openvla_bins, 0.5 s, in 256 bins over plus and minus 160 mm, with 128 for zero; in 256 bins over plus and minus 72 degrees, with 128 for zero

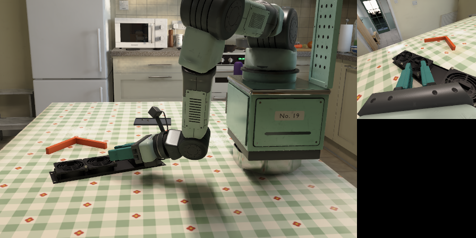R -164 90 998, -92 17 36, 32 -23 92, 25. Camera 400, 1 -97 -25

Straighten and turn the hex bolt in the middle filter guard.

128 127 128 128 128 128 70
